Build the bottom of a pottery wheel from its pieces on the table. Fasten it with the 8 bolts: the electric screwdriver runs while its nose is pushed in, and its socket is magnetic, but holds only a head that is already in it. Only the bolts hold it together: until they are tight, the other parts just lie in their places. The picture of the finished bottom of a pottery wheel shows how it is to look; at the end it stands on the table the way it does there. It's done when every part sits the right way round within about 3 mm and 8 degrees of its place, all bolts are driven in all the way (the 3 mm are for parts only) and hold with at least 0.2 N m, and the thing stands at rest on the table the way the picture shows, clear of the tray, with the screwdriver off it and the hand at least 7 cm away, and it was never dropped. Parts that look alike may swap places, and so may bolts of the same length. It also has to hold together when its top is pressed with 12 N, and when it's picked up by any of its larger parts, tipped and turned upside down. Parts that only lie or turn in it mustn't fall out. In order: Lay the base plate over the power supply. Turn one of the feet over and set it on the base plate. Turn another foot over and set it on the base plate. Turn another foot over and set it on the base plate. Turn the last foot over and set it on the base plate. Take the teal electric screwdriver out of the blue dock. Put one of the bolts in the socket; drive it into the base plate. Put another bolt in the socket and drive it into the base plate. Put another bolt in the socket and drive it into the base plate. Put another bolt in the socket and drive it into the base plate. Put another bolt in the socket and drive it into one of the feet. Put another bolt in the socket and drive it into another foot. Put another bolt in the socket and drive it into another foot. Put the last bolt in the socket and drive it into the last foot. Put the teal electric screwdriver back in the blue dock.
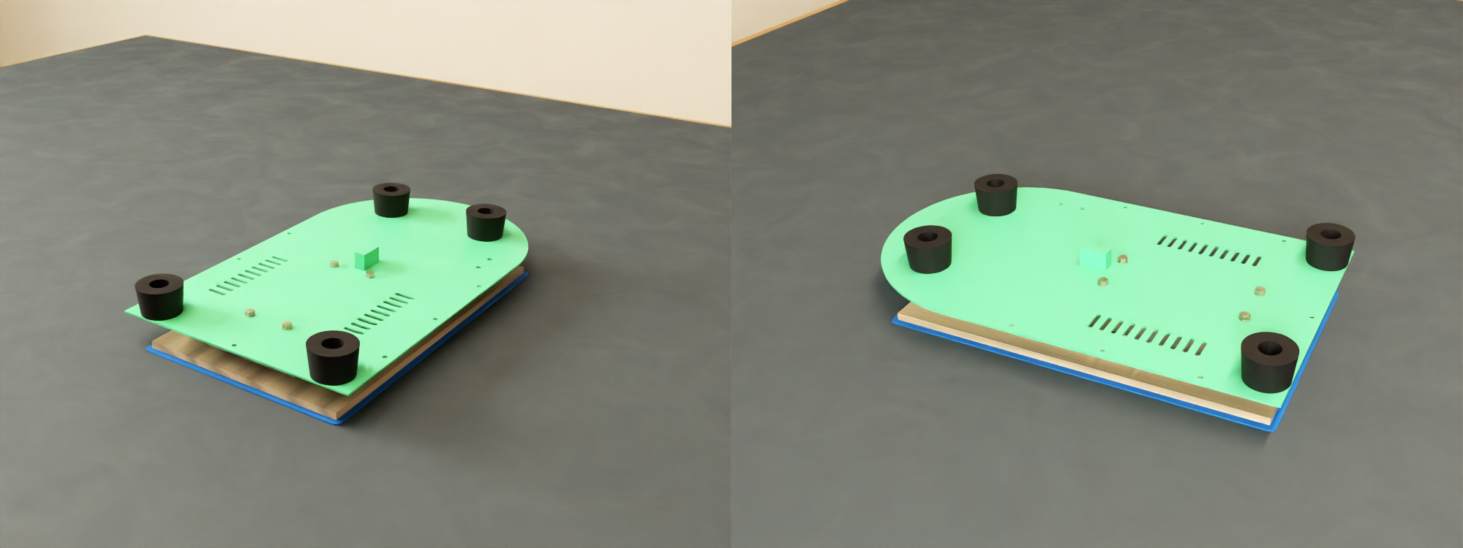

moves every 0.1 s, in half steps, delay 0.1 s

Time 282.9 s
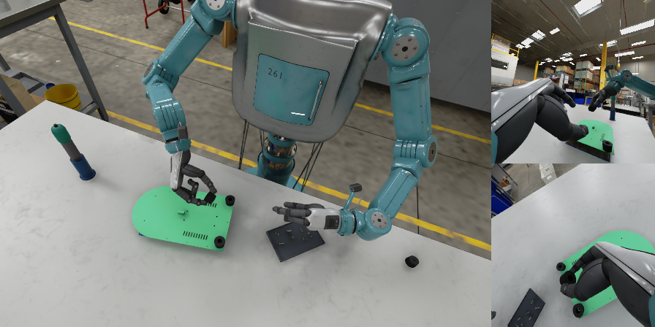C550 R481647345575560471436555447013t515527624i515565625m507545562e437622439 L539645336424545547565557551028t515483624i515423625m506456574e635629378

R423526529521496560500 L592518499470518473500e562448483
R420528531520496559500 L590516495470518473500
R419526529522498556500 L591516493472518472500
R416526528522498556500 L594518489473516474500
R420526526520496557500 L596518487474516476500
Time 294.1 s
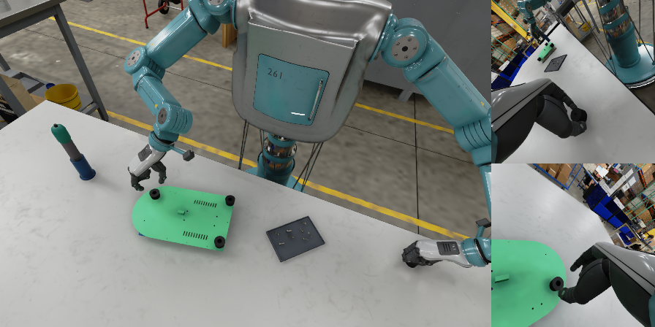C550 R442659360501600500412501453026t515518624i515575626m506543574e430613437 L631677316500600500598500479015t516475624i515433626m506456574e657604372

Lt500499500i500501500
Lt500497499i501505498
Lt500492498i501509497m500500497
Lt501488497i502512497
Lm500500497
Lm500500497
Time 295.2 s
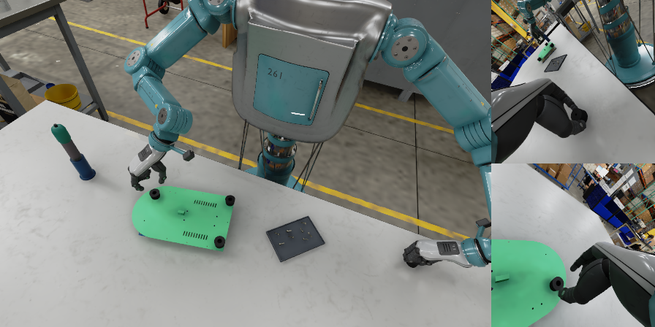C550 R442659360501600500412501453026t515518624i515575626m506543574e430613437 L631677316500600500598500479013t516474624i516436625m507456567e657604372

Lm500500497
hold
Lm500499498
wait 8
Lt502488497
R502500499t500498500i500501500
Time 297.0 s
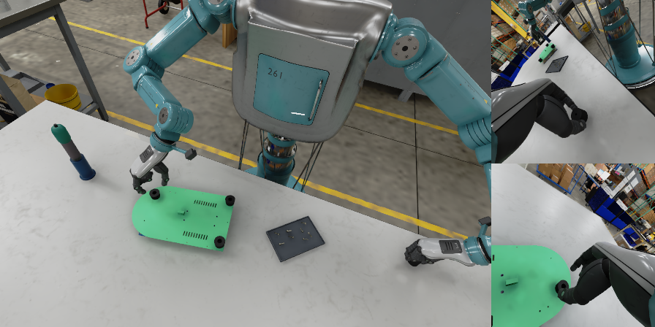C550 R447657355506599491415501448028t515517624i515576626m506543574e430613436 L631672316500600500598500479013t516473624i516436625m507455563e660599373

R559486437466478479500 L487448505507494502500
R563486435464476478500 L471454513515486501500t501489498
R568486437463474476500 L453462522524480501500
R572484442460474475500e513518501 L433472532534472504500
R575482445460474473500 L420478537541464506500t501489497
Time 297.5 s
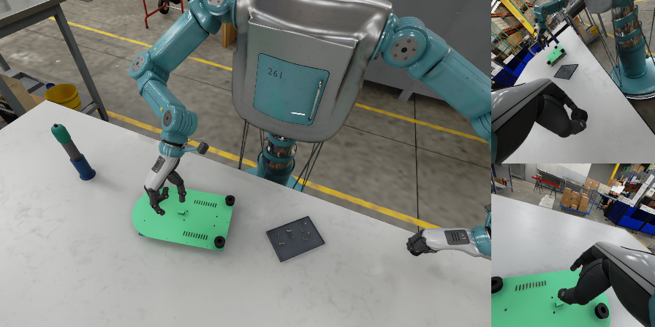C550 R465653337530589466428498431028t515517624i515576626m506543574e434618435 L623660320499599513600502491013t516473624i516436625m507455563e663594374

R578482451458472473500 L412482538543462505500
R577480455458472473500 L409482535543460505500
R576480464457472472500 L409480531545460506500e492512495
R578480474454470470500 L411478525545460506500
R574482487452468471500 L409480520545460506500
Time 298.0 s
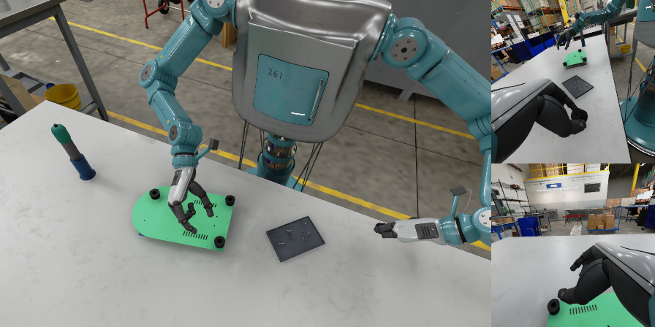C550 R487647325560561449446485417028t515517624i515576626m506543574e441625436 L599655331484587547596503528013t516473624i516436625m507455563e661597373

R571482496452468471500 L405486515545460504500
R565482507454470469500 L404488511545458504500
R560482516454470469500 L406488506545458506500
R552484523457470472500 L406486502545458506500
R544486526463474476500 L408484499547458505500
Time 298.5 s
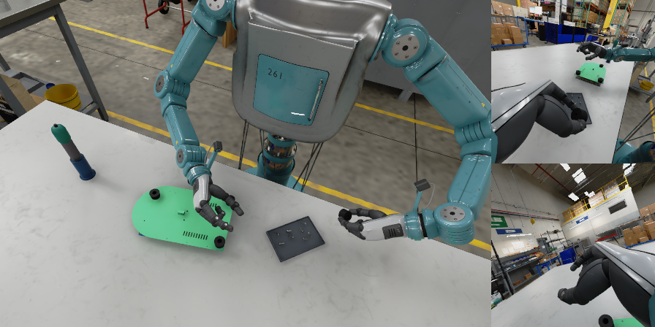C550 R505641326586520453463461416028t515517624i515576626m506543574e450631435 L573650335459561568580488559013t516473624i516436625m507455563e654606370

R531488520471480481500 L410484494547456505500
R523492515480486486500 L411486491547456505500
R511494506 L411484487547456505500
R505498502497498497500 L413484486549456505500
L418482482549456505500e473510480
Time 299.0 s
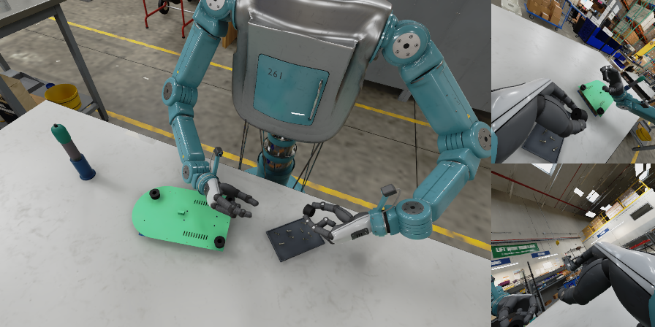C550 R512638331593501463468450420028t515517624i515576626m506543574e455633432 L547644332430528566554461575013t516473624i516436625m507455563e646613368

L421480479546458504500
L429480478542460503500
L436484479540464504500
L453488484531472503500
L469490491520480501500t500489498
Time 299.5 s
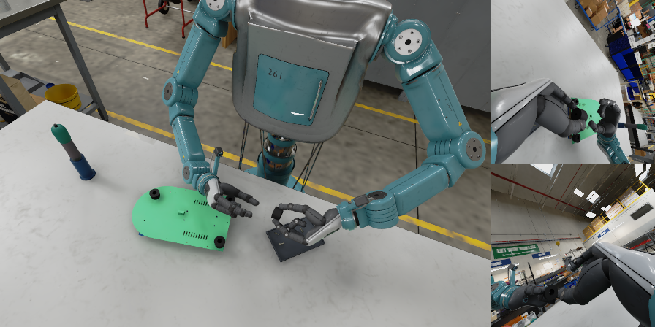C550 R512638331593500463468450420028t515517624i515576626m506543574e455633432 L528639326410503544531434568013t516473624i516436625m507455563e639614362

L485494495509490501500
hold
hold
L500500500t501489497
hold
hold
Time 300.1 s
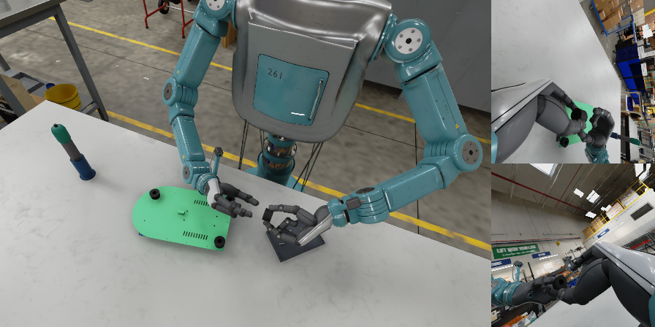C550 R512638331593500463468450420028t515517624i515576626m506543574e455633432 L525638325407500538527430566013t516473624i516436625m507455563e638614361

hold
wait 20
R506500498
R513500495
R522500490
R529500487
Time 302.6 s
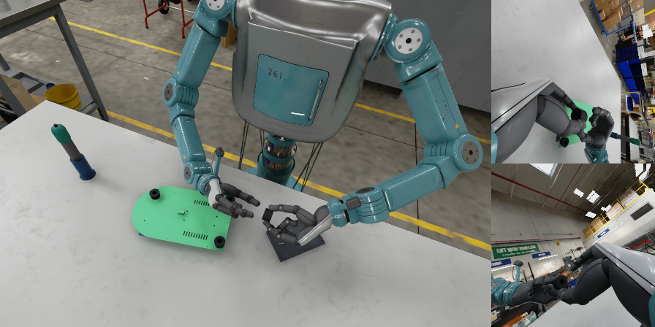C550 R514638330593500463468450420028t515517624i515576626m506543574e456633431 L525637325407500538527430566013t516473624i516436625m507455563e638614361

R529498487
R524500491501502502500
R517500494
R511500496
R506500498
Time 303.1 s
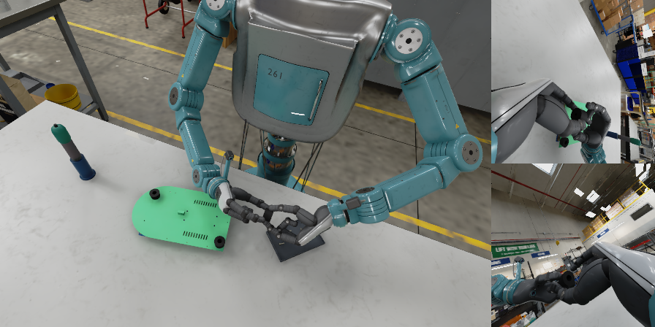C550 R520637327592501462467450420028t515517624i515576626m506543574e460634428 L525637325407500538527430566013t516473624i516436625m507455563e638614361

hold
Rt500501500i500498499
R500500500t500505500i500494500
hold
Rt500504500
Rt500504500i500494500
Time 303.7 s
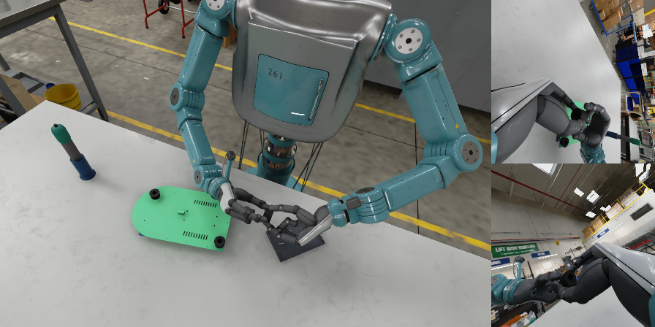C550 R520638327592501462467450420022t515521624i516572626m506543574e461635428 L525637325407500538527430566013t516473624i516436625m507455563e638614361

Ri500494500
Rt500504500i500494499
Rt500504500i500499499
Rt500504500
Rt500501500
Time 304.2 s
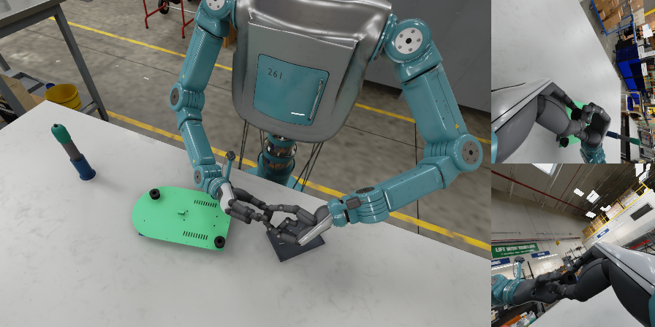C550 R520637327592501462467450420015t516526624i516568625m506543574e461634428 L525638325407500538527430566013t516473624i516436625m507455563e638614361

Rt500502499i500495499
Rt500506498i501490498m500500497
Rt500510497i501487497
Rm501500497
Rm501500497
Rm500500497
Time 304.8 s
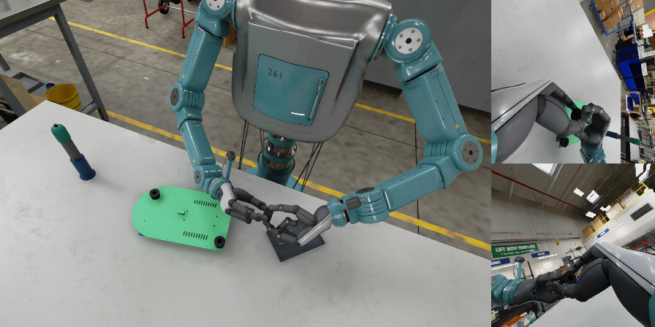C550 R520637327592501462467450420013t515527624i515566625m507543570e461634428 L525638325407500538527430566013t516473624i516436625m507455563e638614361

Rm500500497
Rm500500497
Rt501509498m500500497
Rm500500497
Rm500500497
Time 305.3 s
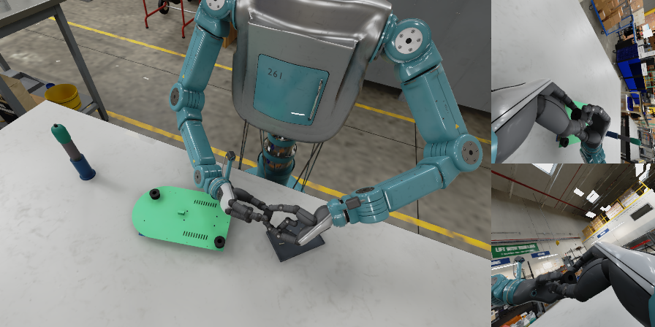C550 R520637327592501462467450420013t515527624i515566625m507543566e461635428 L525638325407500538527430566013t516473624i516436625m507455563e638614361

Rm500501498
Rm500501498
Rm500501499
hold
hold
Rt500509498
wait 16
Li501510497
Lt501495499i501505499
Lt500501500i501500500
Li500499500
Lt500502500i500499500
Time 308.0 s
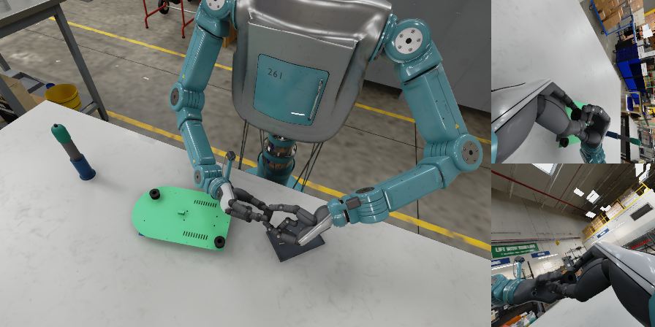C550 R520638327592501462467450420013t515527624i515566625m507545563e461635428 L525637325407500538527430566015t515475624i516434626m507455563e638614361

Lt500502500i500498500
Lt500503500i500497500
Lt500508500i500491500m500501505
Li500491500m500502507
Lm500502508
Lm500500506
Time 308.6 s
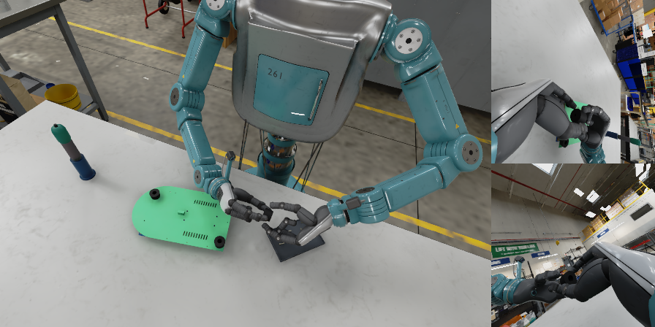C550 R520638327592501462467450420013t515527624i515565625m507545563e461635428 L525637325407500538527430566026t515482624i516425626m507457568e638614361

Lm500499504
Lm500499503
hold
hold
R498500501 L502500499
R494500502 L504500499
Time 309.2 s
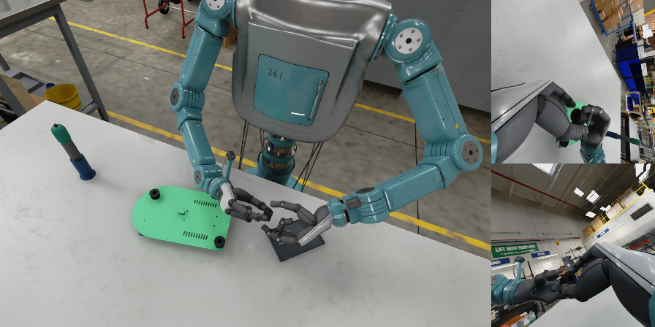C550 R520638327592501462467450420013t515527624i515565625m507545563e460634428 L525637325407500538527430566029t515483624i516423626m507456574e638614361

R485500501503502501500 L509500496499502498500
R475502501505504502500 L518502495497502497500
R461506494512508508500 L523506498488506492500
R450510481523514515500 L524510506479514484500
R442512467531522520500 L518512514469520475500
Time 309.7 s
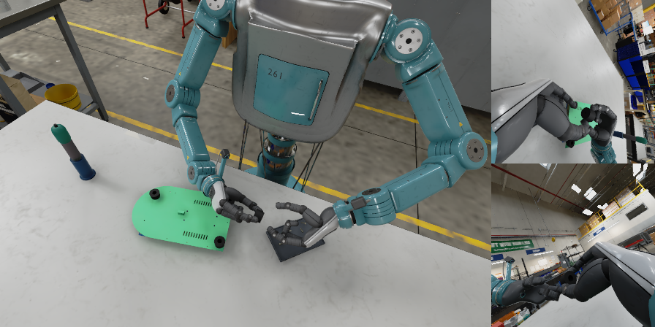C550 R511640324588513455465457417013t515527624i515565625m507545563e455633431 L530639325411513544526435571029t515483624i516423626m507456574e641612361

R439516457540528525500 L510514522461524470500
R434518457546530530500 L509516524457526467500
R429518465548532531500 L510518520457528465500
R423520478548532529500e455458479 L512520515457528465500
R417520489546532530500 L514518509455528466500
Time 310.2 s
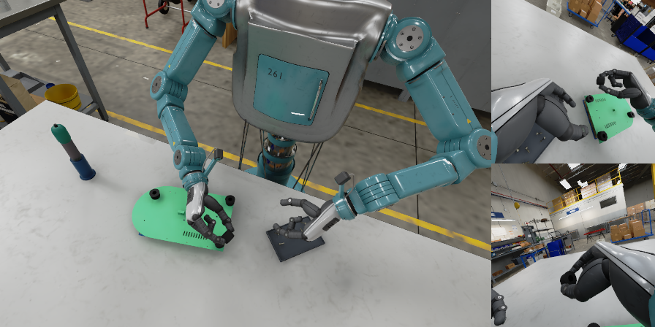C550 R491646315566554448449481416013t515527624i515565625m507545563e445625428 L534646331433556549529458586029t515483624i516423626m507456574e641607357

R411520498546530530500 L517516504455528466500
R414520510546528530500 L519518499457528465500
R413518518546528530500 L519520493457528465500
R412520527543528528500 L519518488457528465500
R412522534542528527500 L520518484457528465500
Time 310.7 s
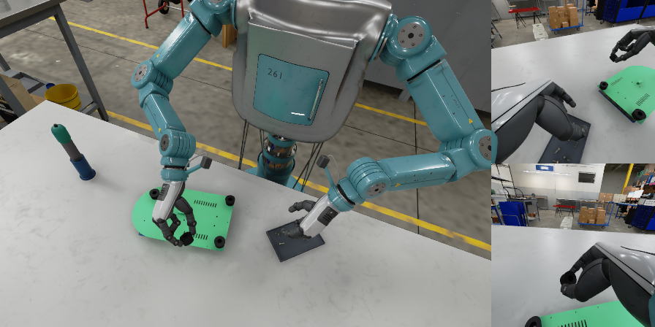C550 R469652319538584460432496426013t515527624i515565625m507545563e437615423 L539651329464587535541481589029t515483624i516423626m507456574e638604353

R416524539542528527500e487472483 L519520482455528466500
R420520543540528527500 L517520478457526467500
R424518546540526525500 L516522479463524469500
R431522548536524522500 L511518483469518475500e486496491
R439526547534522521500 L508512488478514483500
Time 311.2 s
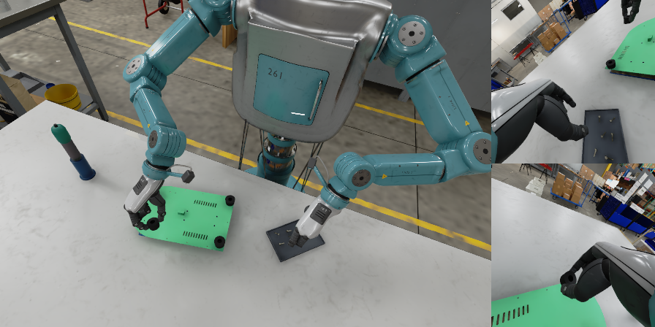C550 R447658332511599488417502445013t515527624i515565625m507545563e434609420 L545657323496600505558499582029t515483624i516423626m507456574e634604351

R452528538526516518500 L505506492488508492500
R469534525518510513500
R483536513509506507500
R493534505
R498526501
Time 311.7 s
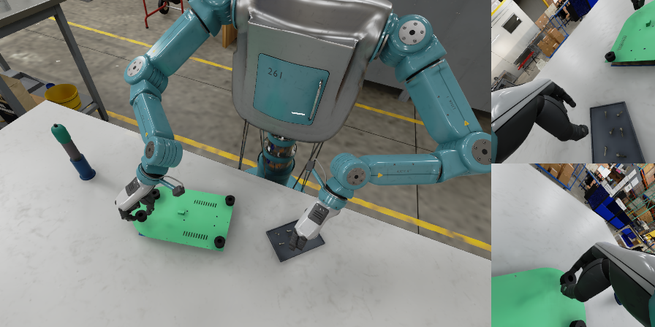C550 R438668338500600501412501453013t515527624i515565625m507545563e436611419 L546658322499600500561501580029t515483624i516423626m507456574e634604350

R500518500
R500510500
hold
hold
hold
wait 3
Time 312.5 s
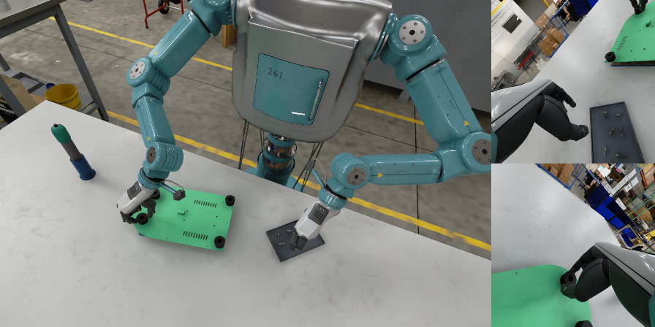C550 R438669338500600501412501453013t515527624i515565625m507545563e437612419 L546658322499600500561501580029t515483624i516423626m507456574e634604350

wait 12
R500502500502500499500
R501504502501500497500
R501504502
R501504502
hold
Rt500508499i501492498
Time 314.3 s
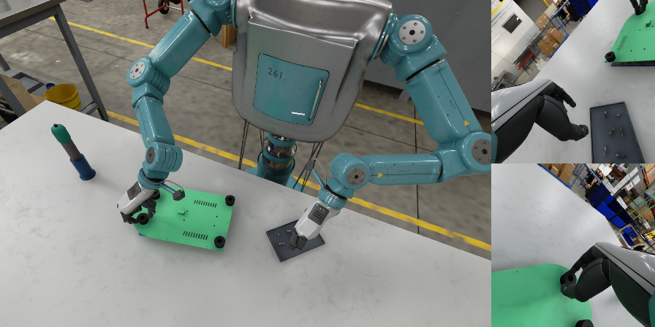C550 R439670339501600502412502453013t515527624i515565625m507545563e437612419 L546658322499600500561501580029t515483624i516423626m507456574e634604350

Rt500503499i500497499
Rt500499500i500501500
Rt500499500i500501500
Rt500498500i500502500
Rt500498500i500502500
Rt500495500i500506500m500500501
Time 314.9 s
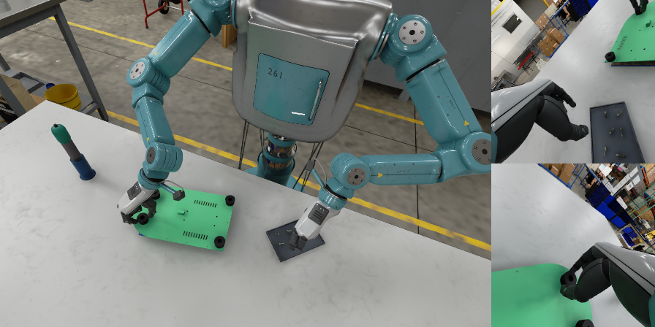C550 R439670339501600502412502453017t515524624i515568625m507545563e437612419 L546658322499600500561501580029t515483624i516423626m507456574e634604350

Rt500495500i500506500m500499505
Ri500505500m500498507
Rm500499507
Rm500500506
Rt500499500i500501500
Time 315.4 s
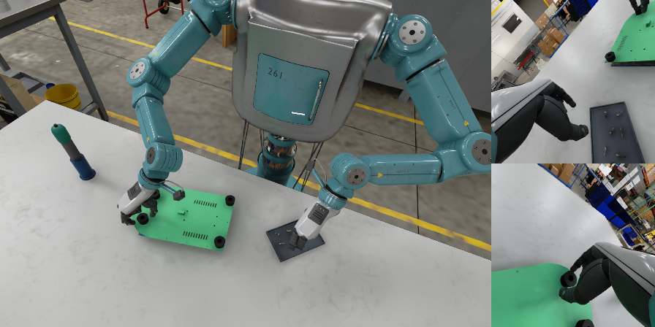C550 R439670339501600502412502453024t514519624i515574625m507543571e437612419 L546658322499600500561501580029t515483624i516423626m507456574e634604350

Rm500500503
hold
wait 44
R500494500
R500486500
R502474499e488486496
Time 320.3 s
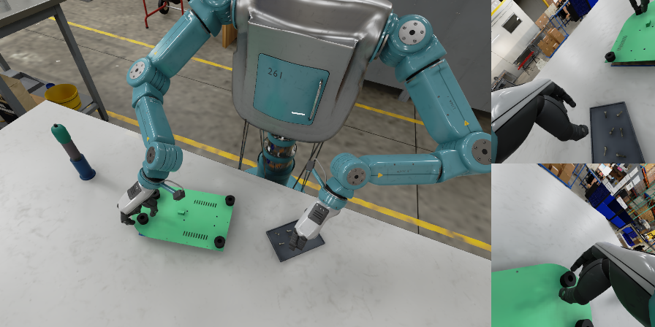C550 R439669339501600501412502453025t514519624i515575625m507543574e437611419 L546658322499600500561501580029t515483624i516423626m507456574e634604350

R502466499
R499462498
R497464499
R498472501
R500484500
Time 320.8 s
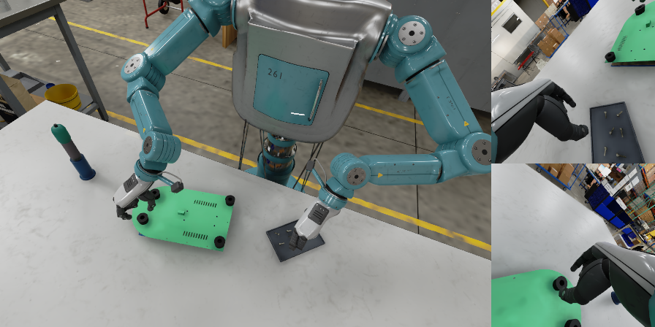C550 R439660338501600501412502453025t514519624i515575625m507543574e434608418 L546658322499600500561501580029t515483624i516423626m507456574e634604350

R500494500
hold
R500500500
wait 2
B500499500
B500491500
B501477500
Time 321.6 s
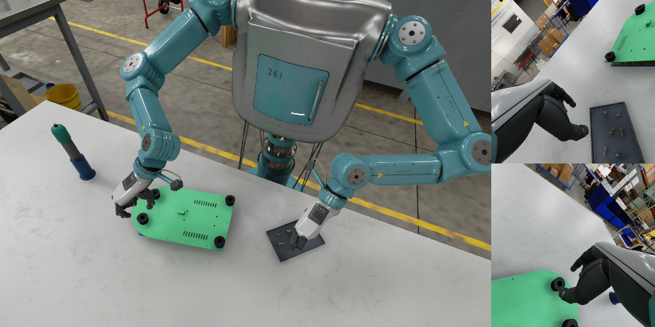C550 R438659338501600502412502453025t514519624i515575625m507543574e433608419 L545658322499600500561501580029t515483624i516423626m507456574e633604351

L496498501499500498500 B501462500
B501451500
B501446500
B501447500
B501454500
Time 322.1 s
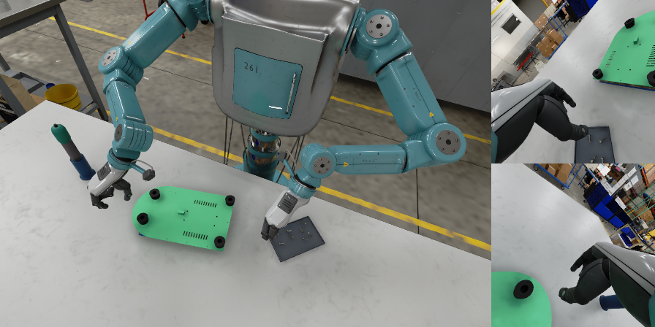C550 R416659347501600502412502453025t514519624i515575625m507543574e409608428 L523658330500600500561500580029t515483624i516423626m507456574e609604360

B501465500
B501480500
L504502499
hold
hold
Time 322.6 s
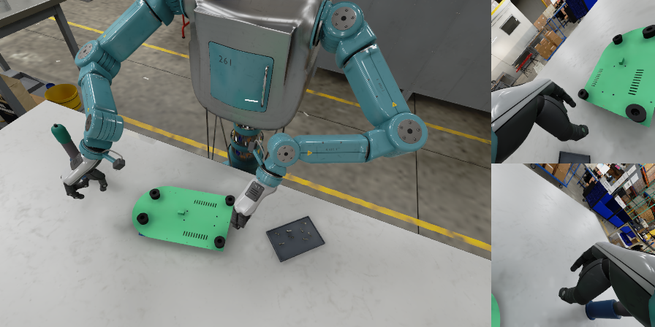C550 R404659351501600502412502453025t514519624i515575625m507543574e399608431 L511658334500600500561500580029t515483624i516423626m507456574e599604363

hold
hold
hold
hold
hold
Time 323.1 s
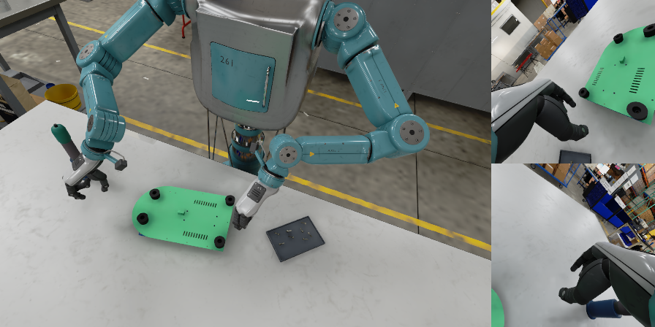C550 R404659351501600502412502453025t514519624i515575625m507543574e400608431 L511658334500600500561500580029t515483624i516423626m507456574e599604363

hold
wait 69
Rt501499501
Rt509504501i501501499m499501502
Rt535521496i504502494m499505511
Rt550542482i506504487m498516524
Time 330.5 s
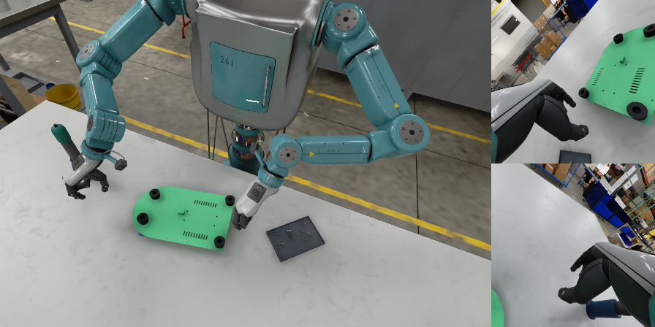C550 R404659351501600502412502453021t528524625i516575623m506544578e399608431 L511658335500600500561500580029t515483624i516423626m507456574e599604363

Rt543559465i506504485m499530530
Rt516559459i504503487m499532522
Ri502503493m500524512
Rt494518485m500514505
Rt495506496i501502499
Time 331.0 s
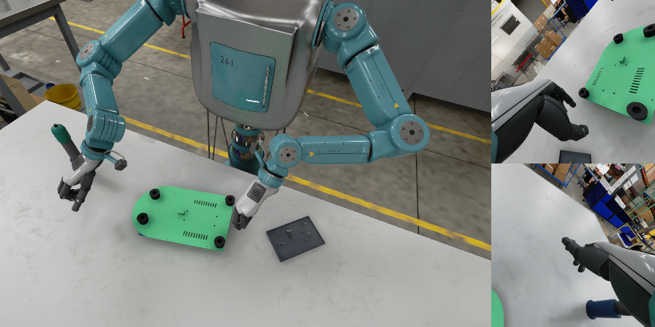C550 R404659351501600502412502453000t568593581i523579606m505580610e399608431 L511658335500600500561500580029t515483624i516423626m507456574e599604363

hold
hold
hold
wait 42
R496494500497500499500
R490486497494500496500
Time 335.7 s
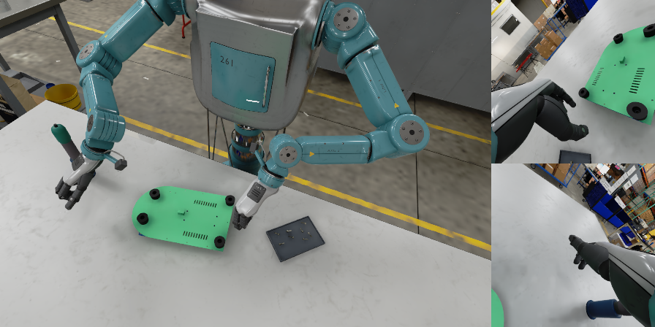C550 R404659351502600501412502453000t564596579i523581605m504584611e399608431 L511658335500600500561500580029t515483624i516423626m507456574e599604363

R477470496490498491500
R463452493484498487500
R451438491476496483500
R444430489472496478500
R443426490472496477500
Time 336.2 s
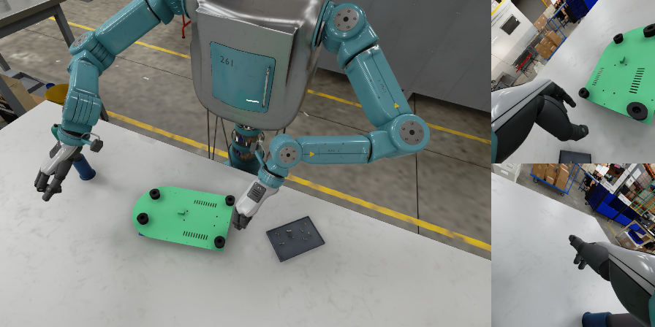C550 R393644348517597482414506450000t564596579i523581605m504584611e392603440 L511658335500600500561500580029t515483624i516423626m507456574e599604363

R444426489470496477500
R448430492467496476500
R447438497466496472500e474476551
R450446504463496469500
R458456514457496467500
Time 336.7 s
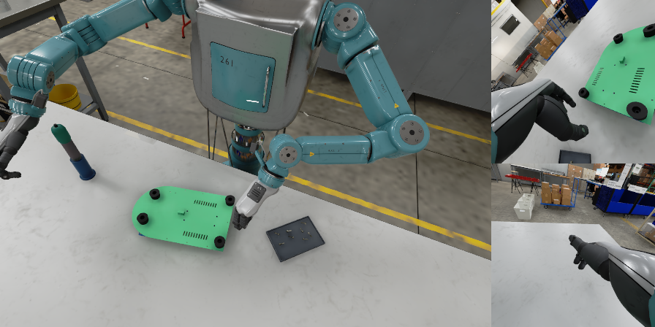C550 R381628346538583458418510444000t564596579i523581605m504584611e385597453 L511658335500600500561500580029t515483624i516423626m507456574e599604363

R464466523454494464500
R464472529451494463500
R461478538451494463500e504512565
R461486549451494463500e520540557
R462494557453496462500
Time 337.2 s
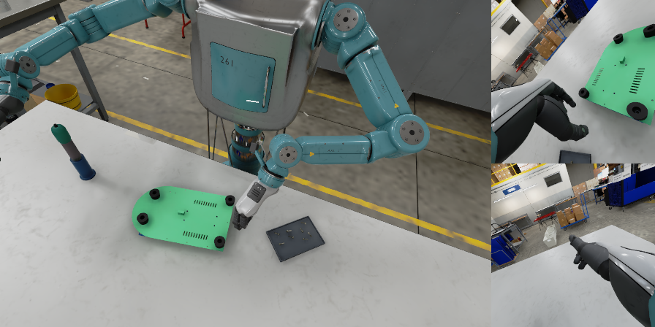C550 R371619356564537432425510435000t564596579i523581605m505584611e385599470 L511658335500600500561500580029t515483624i516423626m507456574e599604363

R467502564453496462500
R475514569457494465500
R484528575460494468500
R494540579461494472500
R504554582464494473500
